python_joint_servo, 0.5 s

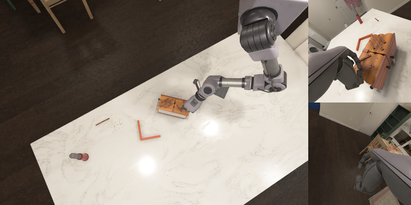R joints -18 20 131 12 -74 14, 376 -329 269, -1 0 -100, 100 0 -1, 7, tips 15 30 108, 22 62 110, 5 43 74, -11 40 66, -27 38 59. L joints -43 4 111 -34 -50 73, 198 360 119, 1 -1 -100, -63 -78 1, 0, tips 15 -37 108, 21 -54 109, 5 -45 63, -12 -43 56, -28 -40 51. Torso joints 630. Base. Camera 336 734 1358, 5 -28 -96, -99 -17 0
right.servo_j([-0.321, 0.357, 2.279, 0.209, -1.291, 0.240])
right.gripper.move(0.007)
right.move_thumb(0.015, 0.030, 0.108)
right.move_index(0.022, 0.062, 0.110)
right.move_middle(0.005, 0.043, 0.074)
right.move_ring(-0.011, 0.040, 0.066)
right.move_little(-0.027, 0.038, 0.059)
left.servo_j([-0.750, 0.073, 1.945, -0.601, -0.880, 1.273])
left.gripper.move(0.000)
left.move_thumb(0.015, -0.037, 0.108)
left.move_index(0.021, -0.054, 0.109)
left.move_middle(0.005, -0.045, 0.063)
left.move_ring(-0.012, -0.043, 0.056)
left.move_little(-0.028, -0.040, 0.051)
torso.move(0.630)
base.move(0.000, 0.000, 0.000)

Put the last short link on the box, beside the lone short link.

right.move_thumb(0.015, 0.031, 0.108)
right.move_index(0.022, 0.061, 0.110)
right.move_little(-0.027, 0.038, 0.060)
left.servo_j([-0.746, 0.098, 1.889, -0.587, -0.803, 1.343])
left.move_thumb(0.017, -0.045, 0.105)
left.move_index(0.021, -0.046, 0.104)
left.move_middle(0.005, -0.044, 0.063)
left.move_ring(-0.012, -0.042, 0.056)
left.move_little(-0.027, -0.040, 0.051)
